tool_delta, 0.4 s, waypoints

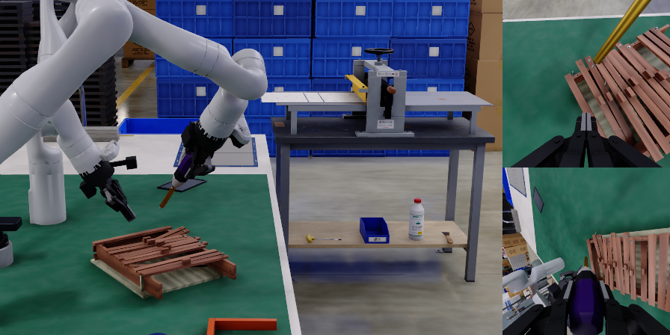R -137 417 1691, -43 73 53, 28 67 -69, 34. L -302 561 1790, 52 84 14, 11 9 -99, 0. Camera 669, 0 24 97, 100 0 0

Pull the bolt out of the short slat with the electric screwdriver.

R503493503500500478466 L499500500500499499501
